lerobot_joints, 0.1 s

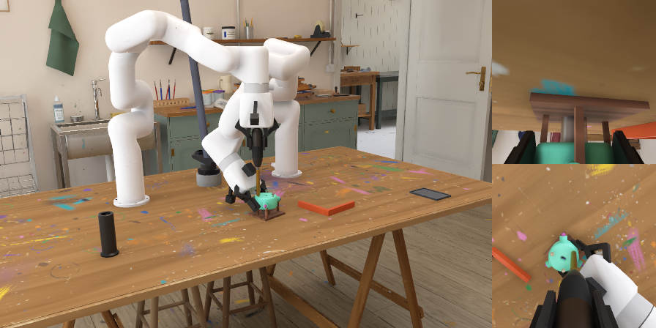R joints 36 2 2 112 0 66 73, 437 -27 242, 0 -1 -100, -56 -83 1, 34. L joints 31 29 31 123 -78 63 -37, 421 -9 42, 65 32 -69, -44 90 0, 70. Camera 1656 -730 516, -85 46 -24, 48 88 -3
{"right_j1.pos": 36.5, "right_j2.pos": 2.3, "right_j3.pos": 2.5, "right_j4.pos": 111.7, "right_j5.pos": -0.5, "right_j6.pos": 66.2, "right_j7.pos": 73.2, "right_grip.pos": 38, "left_j1.pos": 31.0, "left_j2.pos": 29.4, "left_j3.pos": 30.6, "left_j4.pos": 123.0, "left_j5.pos": -77.8, "left_j6.pos": 62.8, "left_j7.pos": -36.7, "left_grip.pos": 79}

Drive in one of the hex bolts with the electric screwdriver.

{"right_j1.pos": 36.5, "right_j2.pos": 2.5, "right_j3.pos": 2.5, "right_j4.pos": 112.5, "right_j5.pos": -0.5, "right_j6.pos": 65.2, "right_j7.pos": 73.3, "right_grip.pos": 0, "left_j1.pos": 30.9, "left_j2.pos": 29.6, "left_j3.pos": 30.5, "left_j4.pos": 123.1, "left_j5.pos": -77.9, "left_j6.pos": 62.4, "left_j7.pos": -36.7, "left_grip.pos": 67}
